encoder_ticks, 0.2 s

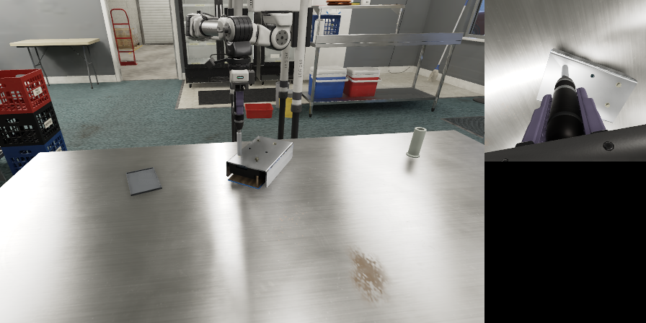R joints 72 98 -88 96 98 -92 -63, 727 -214 239, 0 0 -100, -100 4 0, 31. Torso joints 679. Base. Camera 1594 -305 520, -88 10 -47, 12 99 -1
2867,3159,1050,3138,3158,1005,1327,31,679,0,0,2048

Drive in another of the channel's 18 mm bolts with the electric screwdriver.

2866,3156,1048,3137,3156,1005,1327,1,679,0,0,2048
